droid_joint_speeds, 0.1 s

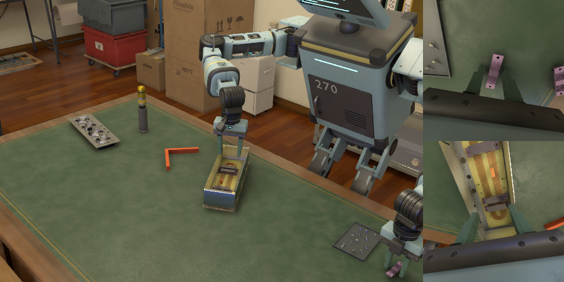R joints 115 36 -103 100 -92 77 31, 505 -166 107, 0 0 -100, 54 -84 0, 57. L joints 74 59 -57 78 71 -83 11, 519 475 17, 0 -1 -100, 5 100 -1, 34. Torso joints 418. Base. Camera 1550 775 918, -62 -62 -48, -71 70 2

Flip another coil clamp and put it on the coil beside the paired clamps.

[0.00, 0.00, 0.00, -0.01, 0.00, 0.00, -0.01, 0.48, 0.00, -0.01, 0.00, -0.02, 0.00, 0.00, -0.01, 0.69, 0.000, 0.000, 0.000, 0.00]
